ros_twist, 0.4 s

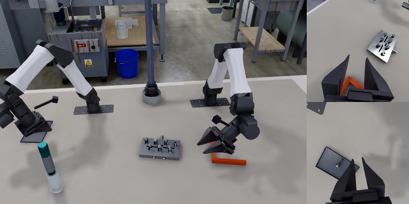R 260 -468 64, -14 21 -97, 79 61 2, 23. L 467 160 91, 21 -74 -64, -96 -27 -1, 45. Camera 1211 -80 847, -81 6 -58, 8 100 -1

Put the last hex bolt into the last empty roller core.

right_twist: {linear: {x: -0.011, y: -0.023, z: 0.000}, angular: {x: 0.03, y: 0.01, z: -0.32}}
right_gripper: {position: 0.023}
left_twist: {linear: {x: 0.000, y: 0.000, z: 0.000}, angular: {x: 0.00, y: 0.00, z: 0.00}}
left_gripper: {position: 0.045}
